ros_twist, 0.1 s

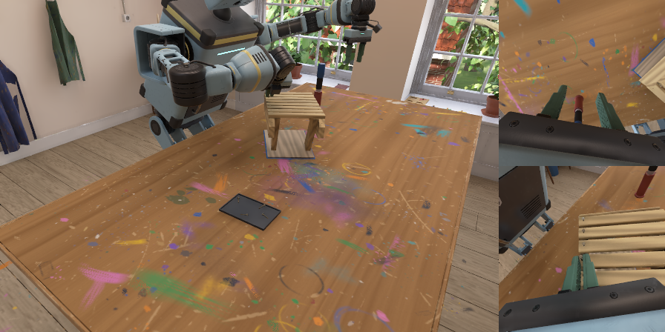R 367 -22 206, -49 52 -70, 71 71 4, 6. L 521 400 281, 0 -1 -100, -49 -87 0, 52. Base. Camera 974 -1011 563, -50 71 -50, 81 58 2

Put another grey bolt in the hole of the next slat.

right_twist: {linear: {x: 0.007, y: 0.010, z: -0.019}, angular: {x: 0.00, y: 0.00, z: 0.00}}
right_gripper: {position: 0.000}
left_twist: {linear: {x: 0.000, y: 0.000, z: 0.000}, angular: {x: 0.00, y: 0.00, z: 0.00}}
left_gripper: {position: 0.052}
cmd_vel: {linear: {x: 0.000, y: 0.000}, angular: {z: 0.00}}
